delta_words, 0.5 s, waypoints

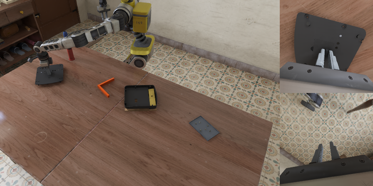R -319 892 1907, 1 100 0, -87 1 -49, 23. L -635 949 1173, -1 100 3, -24 -3 97, 14. Base. Camera 1748, 1 70 71, 100 -1 0

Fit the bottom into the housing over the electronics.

L left 1 up 19 away 1 tipaway 0 close 14
